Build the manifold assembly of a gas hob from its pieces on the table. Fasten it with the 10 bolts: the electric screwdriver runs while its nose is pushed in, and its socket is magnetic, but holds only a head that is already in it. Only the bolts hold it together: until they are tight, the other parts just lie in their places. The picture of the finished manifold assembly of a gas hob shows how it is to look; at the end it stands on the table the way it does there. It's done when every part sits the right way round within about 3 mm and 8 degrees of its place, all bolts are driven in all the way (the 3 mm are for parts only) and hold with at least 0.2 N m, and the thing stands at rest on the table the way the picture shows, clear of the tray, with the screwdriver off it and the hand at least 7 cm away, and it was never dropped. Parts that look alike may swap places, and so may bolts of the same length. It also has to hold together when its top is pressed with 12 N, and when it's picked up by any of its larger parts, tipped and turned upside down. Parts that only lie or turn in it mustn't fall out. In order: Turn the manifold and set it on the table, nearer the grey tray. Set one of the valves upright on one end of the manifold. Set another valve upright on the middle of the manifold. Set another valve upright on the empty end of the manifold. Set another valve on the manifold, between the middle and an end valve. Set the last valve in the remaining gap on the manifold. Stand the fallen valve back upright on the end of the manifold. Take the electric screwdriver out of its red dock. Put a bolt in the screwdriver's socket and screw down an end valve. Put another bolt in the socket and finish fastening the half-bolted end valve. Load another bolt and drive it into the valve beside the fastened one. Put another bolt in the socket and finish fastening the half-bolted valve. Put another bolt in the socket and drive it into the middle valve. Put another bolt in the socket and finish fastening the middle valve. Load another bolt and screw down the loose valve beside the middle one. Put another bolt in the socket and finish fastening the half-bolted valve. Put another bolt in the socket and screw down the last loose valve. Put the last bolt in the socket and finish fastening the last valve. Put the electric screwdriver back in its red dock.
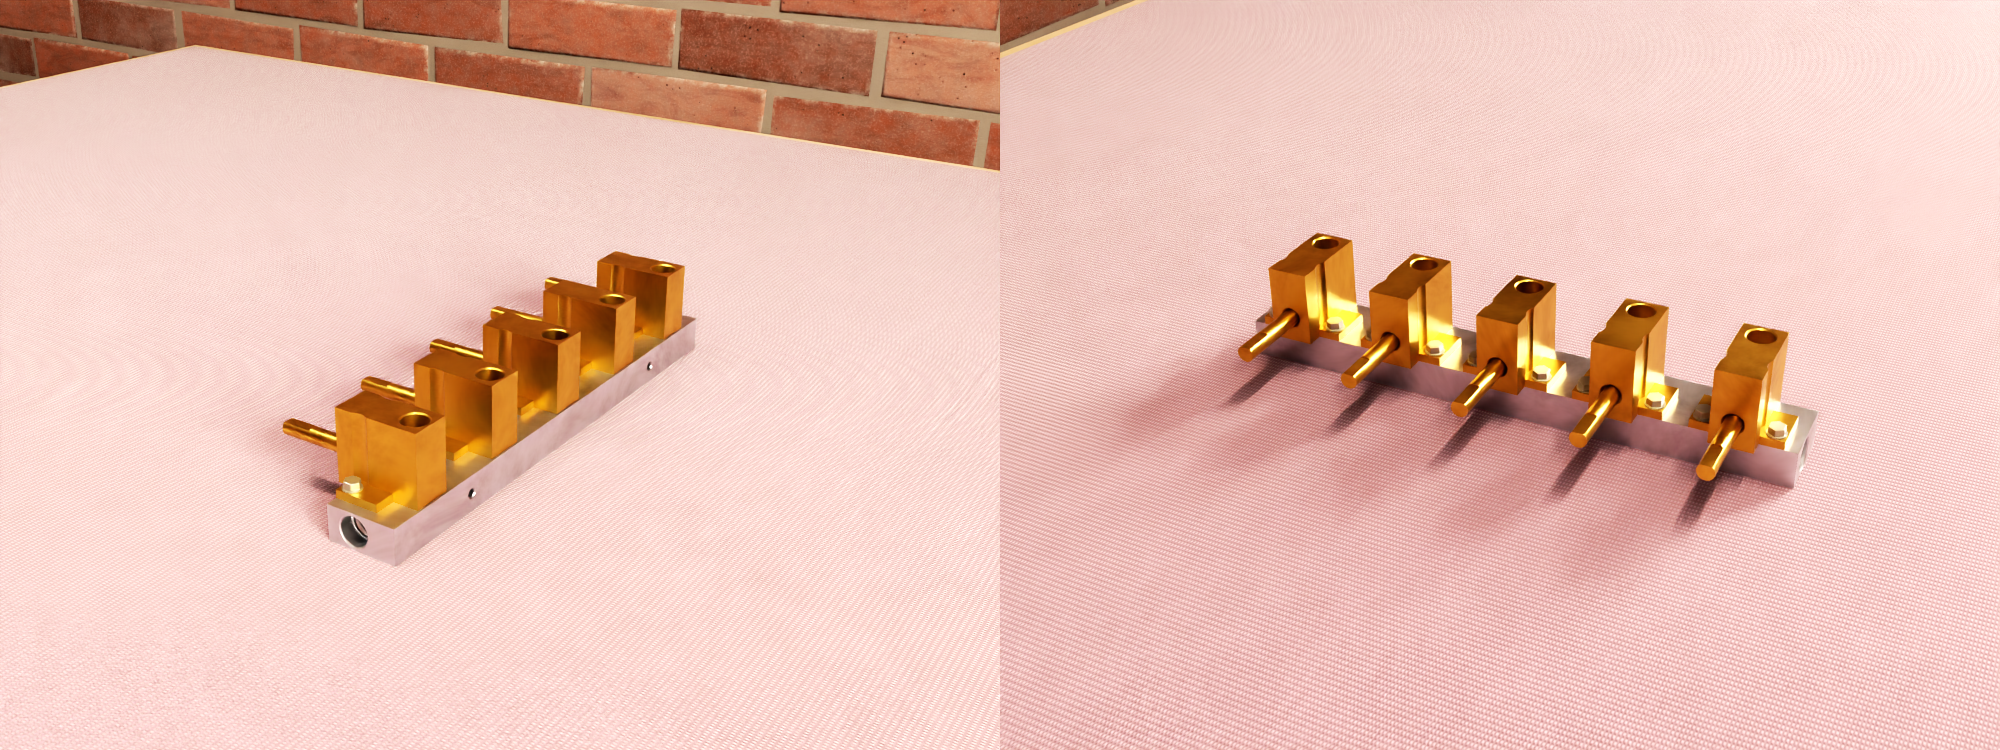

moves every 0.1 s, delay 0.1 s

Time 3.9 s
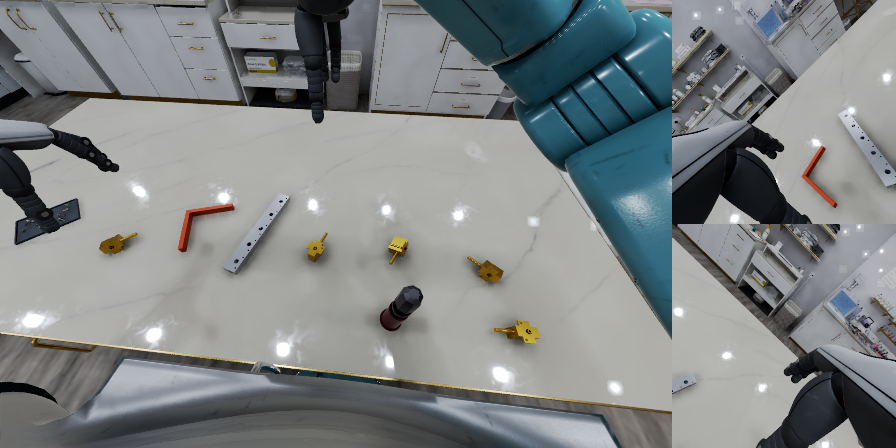C554 R494539338501600500511500599096t515488623i521606624m504606625e555525301 L404561311499600500489500401096t515512623i521394624m504394625e367563247

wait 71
L501502501499502500500
L502504502498504499500
L503506504498506499500e502504505
L505508506497509499500e503507508
L507511507496512498500e504507509
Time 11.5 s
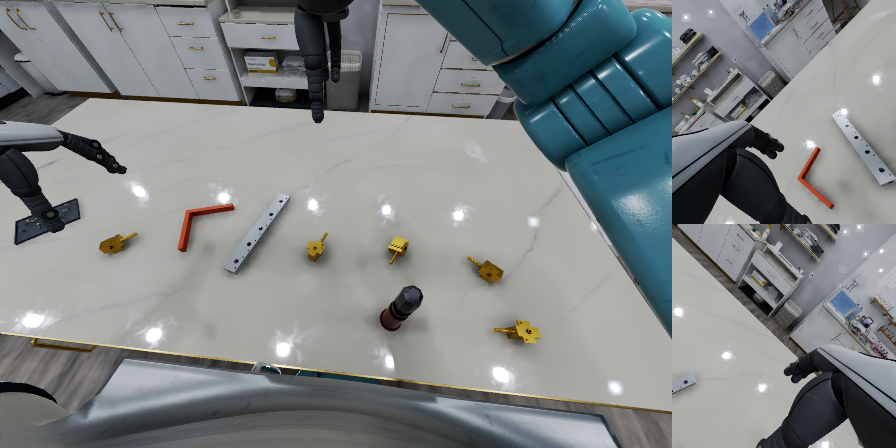C554 R494539338501600500511500599096t515488623i521606624m504606625e555524301 L406563313500600496480497402096t515512623i521394624m504394625e368564249

L509513509496514497500e505507509
L511516510496517497500e505508511
L513518512496519497500e506508514
L515519513496521497500e507509516
L518520514497523496500e508508518
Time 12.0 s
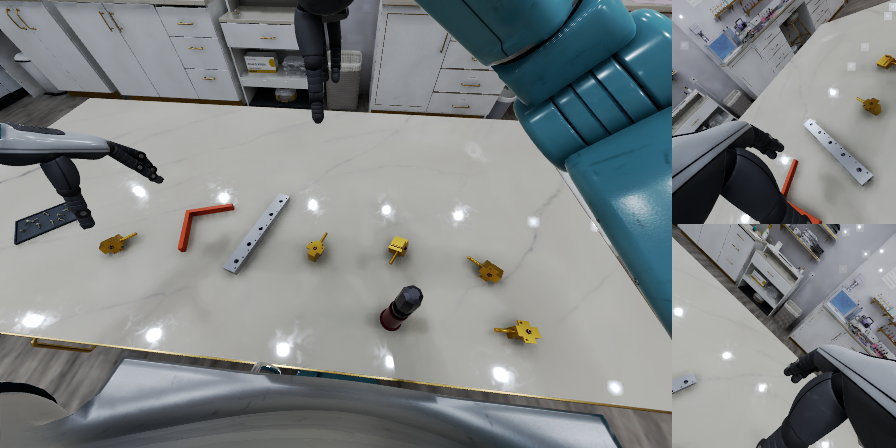C555 R494539338501600500511500599096t515488623i521606624m504606625e555524301 L412572318503599488450491414096t515512623i521394624m504394625e371567256

L520521514498525495500e509508519
L523522516499526495500
L525523516499526495500
L526523516500526495500e512505524
L527523515501527495500e513504524
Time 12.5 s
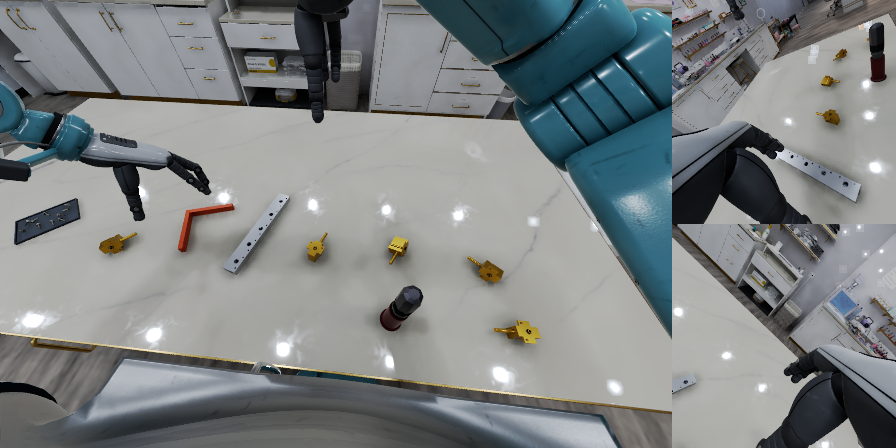C554 R494539338501600500511500599096t515488623i521606624m504606625e555524301 L424584326504598482416494447096t515512623i521394624m504394625e376571267

L528524515503527495500e512501524
L528524514503526495500e512499523
L526523514504524496500e512496523
L524522513504523497500e512494523
L521522512505522497500e511493522
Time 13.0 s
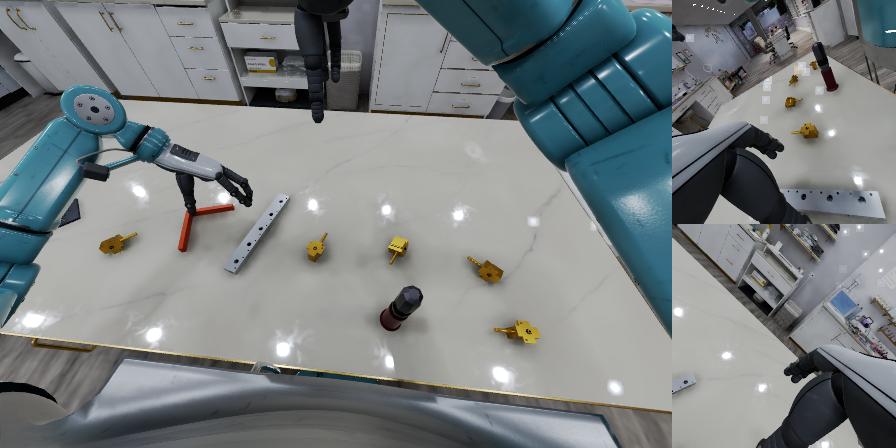C554 R494539338501600500511500599096t515488623i521606624m504606625e555525301 L438596333504599485400502491096t515512623i521394624m504394625e383570280

L518521512505520498500e511492520
L514520511505518499500e510490519
L511518510505516499500e510490517
L508517510505515500500e509490515
L506514510505513500500e508490514
